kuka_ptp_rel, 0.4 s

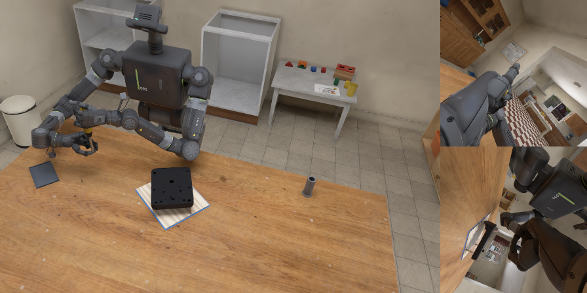R joints 37 38 -29 87 128 -92 -162, 429 -114 160, 28 94 -20, -96 29 1, 0, tips 18 39 107, 19 51 108, 7 45 63, -10 43 56, -22 41 51. L joints 39 3 -44 113 31 -31 89, 418 -180 370, -14 -98 11, -97 11 -19, 0, tips 67 -94 79, 21 -34 67, 6 -30 60, -11 -26 55, -29 -43 71. Torso joints 265. Base. Camera 1317 625 1126, -75 -17 -65, -27 96 7

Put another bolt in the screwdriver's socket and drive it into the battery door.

R: PTP_REL {A1 -6.50, A2 3.17, A3 3.36, A4 8.41, A5 -2.03, A6 12.16, A7 3.10}
R: SET_index({index_x 0.1, index_y -0.1, index_z -1.0})
L: PTP_REL {A1 0.04, A2 0.06, A3 0.01, A4 -0.03, A5 0.08, A6 0.05, A7 0.01}
L: GRIP(0.5)
